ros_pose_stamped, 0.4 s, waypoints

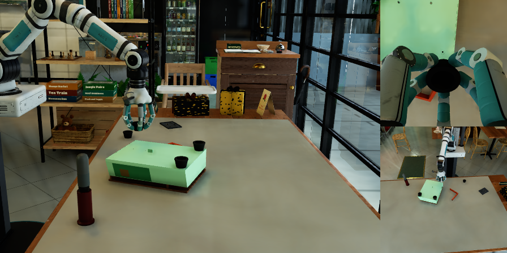R 649 -181 153, 0 0 -100, -33 95 0, 34, tips 0 -25 146, 23 -8 146, 14 20 146, -14 20 146, -24 -8 146. Base. Camera 858 -1695 573, -1 96 -27, 100 1 2
pose: {position: {x: 0.6495, y: -0.1812, z: 0.1533}, orientation: {x: 0.165, y: -0.986, z: -0.001, w: 0.001}}
gripper: {position: 0.0339}
thumb: {thumb_x: 0.0000, thumb_y: -0.0253, thumb_z: 0.1457}
index: {index_x: 0.0235, index_y: -0.0077, index_z: 0.1456}
middle: {middle_x: 0.0144, middle_y: 0.0198, middle_z: 0.1458}
ring: {ring_x: -0.0144, ring_y: 0.0204, ring_z: 0.1458}
little: {little_x: -0.0242, little_y: -0.0080, little_z: 0.1457}
base: {forward: 0.0000, left: 0.0000, turn_left: 0.000}

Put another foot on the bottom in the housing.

pose: {position: {x: 0.6501, y: -0.1833, z: 0.1332}, orientation: {x: 0.165, y: -0.986, z: -0.001, w: 0.001}}
gripper: {position: 0.0192}
thumb: {thumb_x: 0.0000, thumb_y: -0.0138, thumb_z: 0.1403}
index: {index_x: 0.0077, index_y: -0.0027, index_z: 0.1383}
middle: {middle_x: 0.0047, middle_y: 0.0069, middle_z: 0.1377}
ring: {ring_x: -0.0045, ring_y: 0.0063, ring_z: 0.1378}
little: {little_x: -0.0072, little_y: -0.0039, little_z: 0.1377}
base: {forward: -0.0001, left: 0.0000, turn_left: 0.000}
